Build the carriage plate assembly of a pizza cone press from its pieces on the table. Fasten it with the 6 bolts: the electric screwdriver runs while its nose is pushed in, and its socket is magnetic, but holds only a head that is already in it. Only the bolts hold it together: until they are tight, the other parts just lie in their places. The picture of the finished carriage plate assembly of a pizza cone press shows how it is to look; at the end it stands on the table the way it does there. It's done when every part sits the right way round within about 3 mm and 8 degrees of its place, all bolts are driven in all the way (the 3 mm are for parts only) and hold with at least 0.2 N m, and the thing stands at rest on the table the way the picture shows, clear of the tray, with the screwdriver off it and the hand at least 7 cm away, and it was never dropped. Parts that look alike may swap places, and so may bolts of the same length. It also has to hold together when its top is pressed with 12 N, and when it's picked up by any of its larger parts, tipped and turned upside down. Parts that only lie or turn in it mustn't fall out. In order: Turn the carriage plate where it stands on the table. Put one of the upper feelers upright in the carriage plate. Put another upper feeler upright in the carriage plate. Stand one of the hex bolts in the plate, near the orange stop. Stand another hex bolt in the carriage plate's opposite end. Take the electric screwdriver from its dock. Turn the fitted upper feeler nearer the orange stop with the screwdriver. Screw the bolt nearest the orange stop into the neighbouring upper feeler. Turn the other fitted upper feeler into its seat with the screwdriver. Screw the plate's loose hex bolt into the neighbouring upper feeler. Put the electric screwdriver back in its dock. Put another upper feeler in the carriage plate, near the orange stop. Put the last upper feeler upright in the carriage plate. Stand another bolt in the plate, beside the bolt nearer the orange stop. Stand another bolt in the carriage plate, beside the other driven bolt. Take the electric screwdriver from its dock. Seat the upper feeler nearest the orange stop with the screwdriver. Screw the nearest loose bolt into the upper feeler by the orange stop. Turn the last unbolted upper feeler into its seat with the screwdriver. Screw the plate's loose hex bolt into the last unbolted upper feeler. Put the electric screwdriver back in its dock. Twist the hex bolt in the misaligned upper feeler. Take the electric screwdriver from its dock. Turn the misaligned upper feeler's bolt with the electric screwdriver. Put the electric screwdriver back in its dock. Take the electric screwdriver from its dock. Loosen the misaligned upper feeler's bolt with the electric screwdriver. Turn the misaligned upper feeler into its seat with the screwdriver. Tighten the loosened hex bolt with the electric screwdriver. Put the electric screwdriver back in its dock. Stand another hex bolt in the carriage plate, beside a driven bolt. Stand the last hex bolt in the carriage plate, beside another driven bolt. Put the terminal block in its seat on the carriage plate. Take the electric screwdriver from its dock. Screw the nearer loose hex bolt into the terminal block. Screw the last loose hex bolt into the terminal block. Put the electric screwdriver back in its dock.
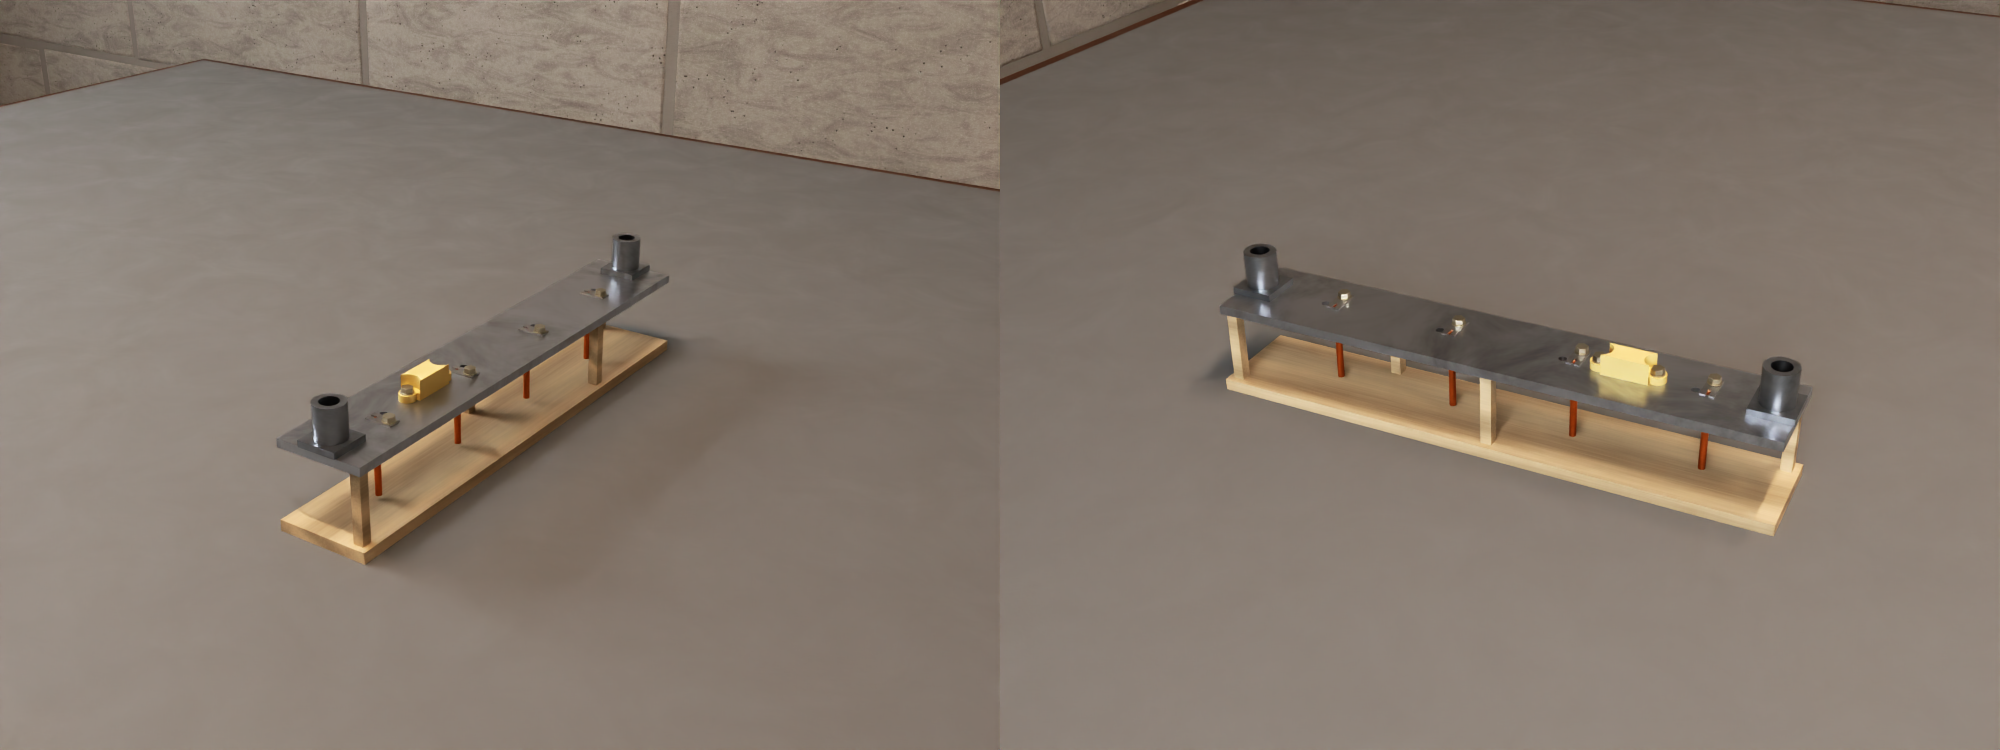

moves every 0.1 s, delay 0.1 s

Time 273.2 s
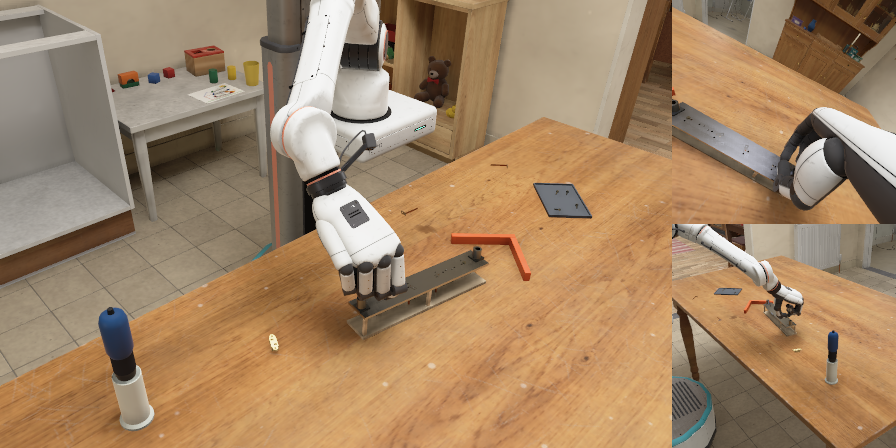C534 R518663441511599509554502416000t525557654i526576656m509562597r486558586l469557578e504556555

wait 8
Rt500502499
hold
hold
hold
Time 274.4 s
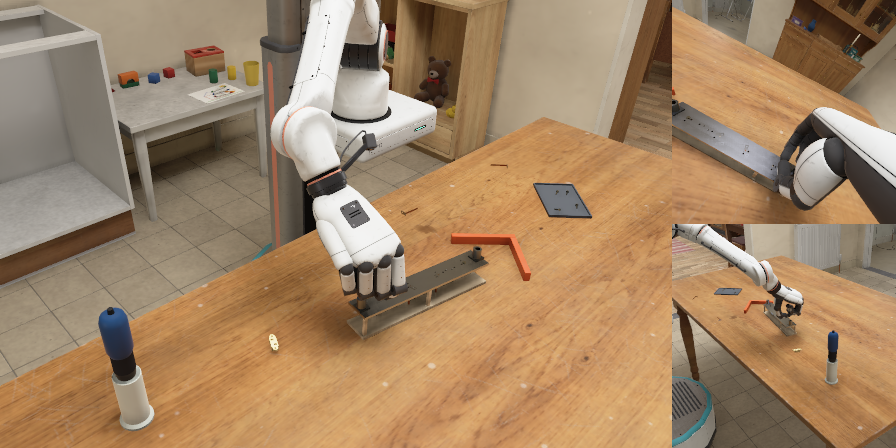C534 R518663441511599509554502416000t524557654i526576656m509562597r486558586l469557578e504556555

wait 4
R501500502t500503498m500500499r500500499l501500499
R501501504i500498499m500500498r500501498l501501498
R502503505500501501500m500500497r500501497
R504506505l500501498
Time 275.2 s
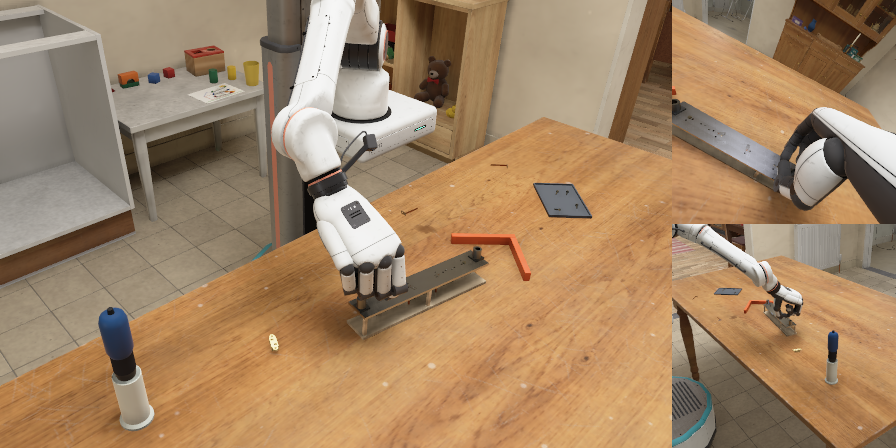C534 R518663442511599509554502416000t524557654i526576656m509562596r486559585l470558577e504556555

R505507504m500501498
R503505503
R501502502
R501500502
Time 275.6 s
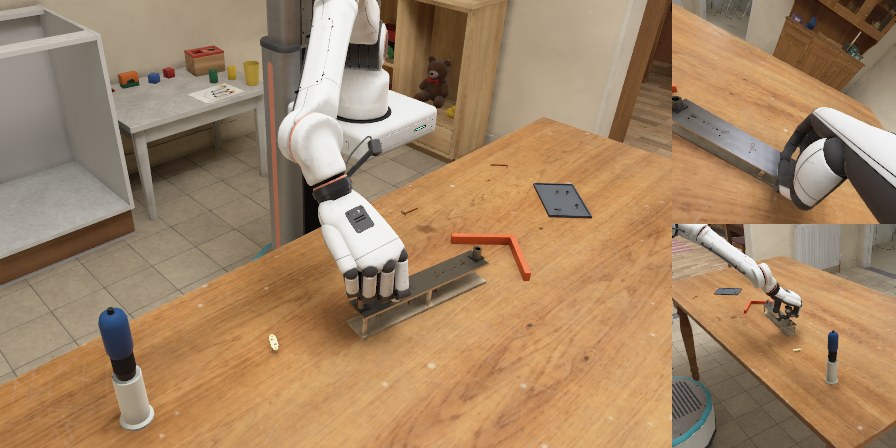C534 R520666443510599509553503416000t524557654i526576656m509563593r486559583l469558575e505556555

R501500502
hold
Ri500498500r500501499
Rt501504498
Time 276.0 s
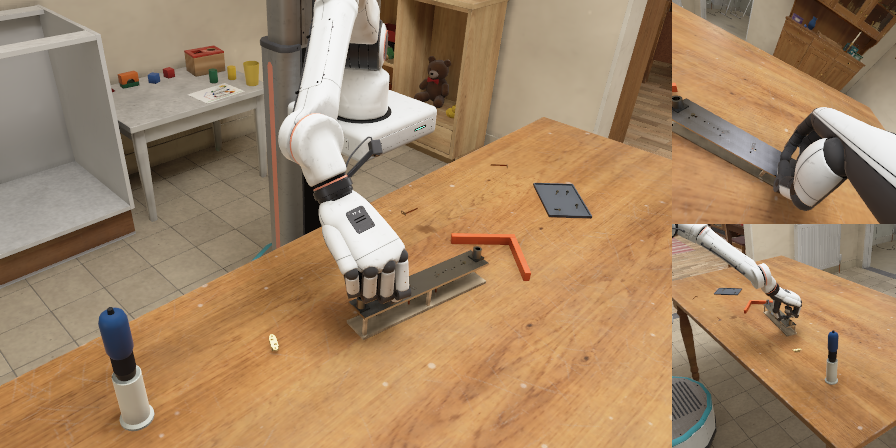C534 R520667443510599509553503416000t524557654i526576656m509563593r486559583l469558575e505556555

hold
hold
R499499501500500499500
hold
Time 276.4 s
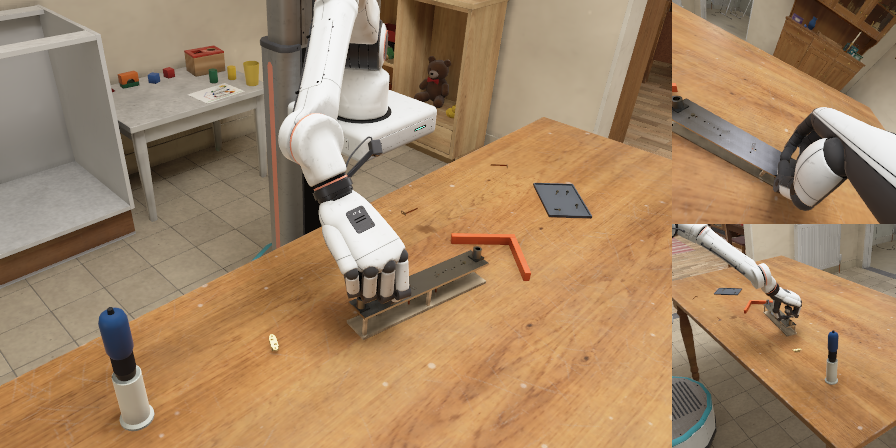C534 R520666443510599509554503416000t524557654i526576657m509563593r486560582l469558575e505556555

R499500501
hold
R500499502
hold
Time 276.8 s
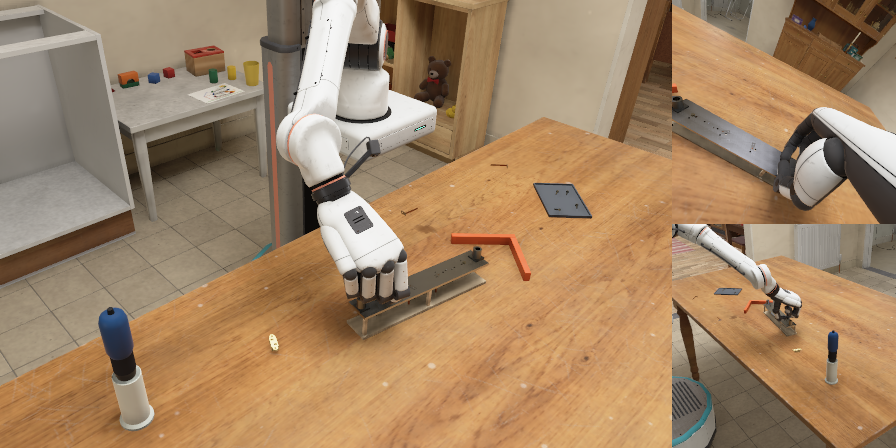C534 R520667443511599509554502416000t524557654i526576657m509563593r486560582l469558575e505556555

R499499502
hold
R500499502
hold
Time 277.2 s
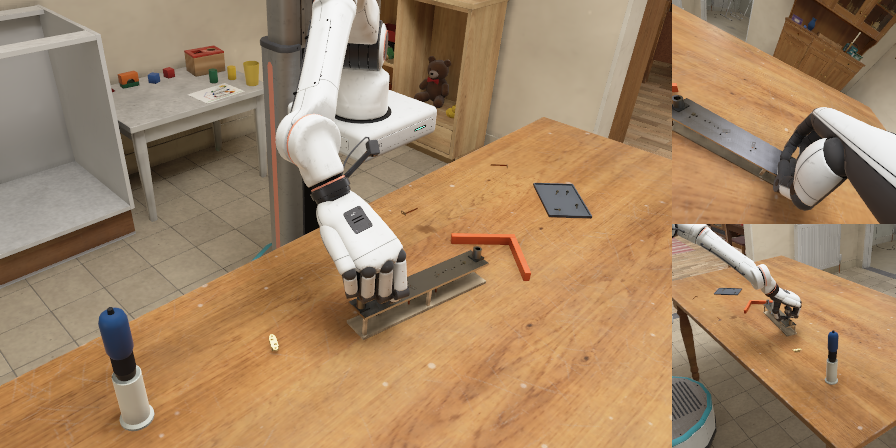C534 R520667443511599509554502416000t524557654i526577657m509563593r486560582l469558575e505556555

R501499500504500503500
R502499499507500505500
R503500498508500505500i501497498
R503499498508500506500
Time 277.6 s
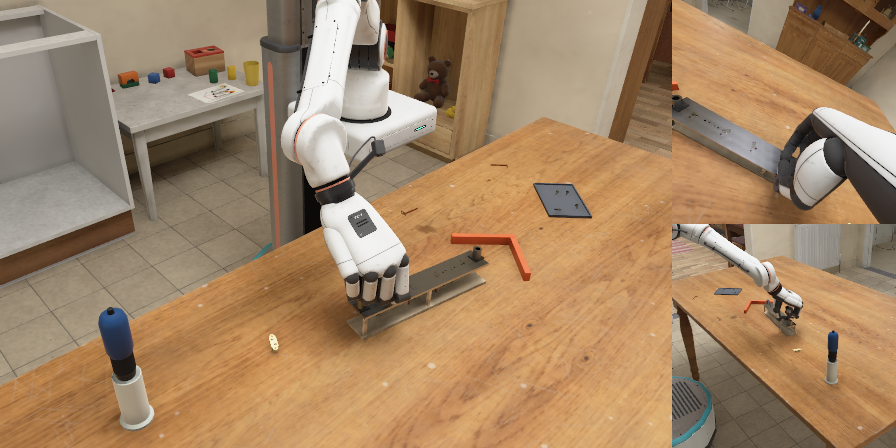C534 R520667443506598516553511416000t524557654i526577657m509563593r486560582l469558575e506558553

R502499498509500506500
R502499498509500506500
R502500498508499506500
R502500499507499505500
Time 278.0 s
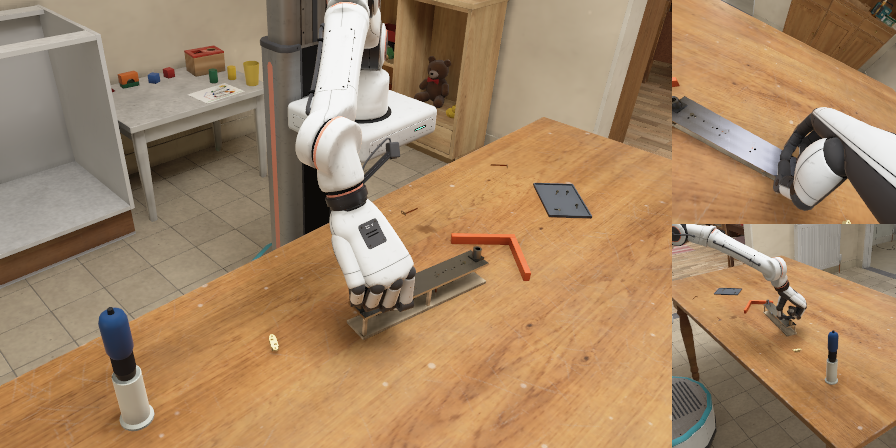C534 R520668442499596528552525418000t524557654i527576657m509563593r486560582l469558575e508564548

R501499500504500503500
R501499501
hold
R500500502
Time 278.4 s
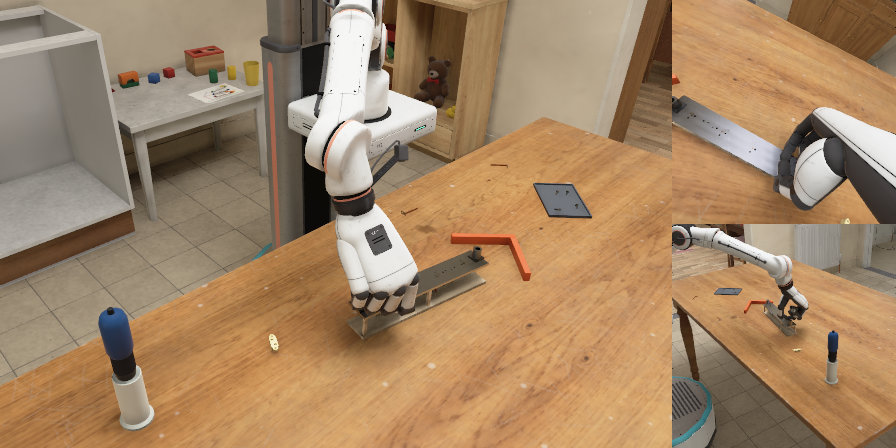C534 R520668442494594535550533420000t524557654i527576657m509563593r486560582l469558575e510568546

hold
hold
hold
hold
hold
